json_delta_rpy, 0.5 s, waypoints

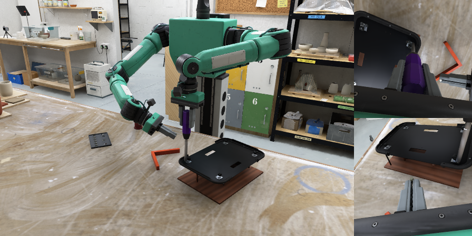R 616 152 127, -23 86 -45, 97 26 0, 2. L 702 261 239, 1 0 -100, -6 -100 0, 29. Base. Camera 1541 709 650, -80 -47 -38, -51 86 1

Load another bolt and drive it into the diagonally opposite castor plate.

{"right": {"position": {"x": -0.3, "y": -0.3, "z": 0.4}, "grip": 0.03}, "left": {"position": {"x": 0.4, "y": -0.9, "z": 13.4}, "rotation": {"roll": 0.1, "pitch": 0.2, "yaw": 0.0}, "grip": 0.17}, "base": {"forward": 0.0, "left": -0.2, "turn_left": 0.0}}
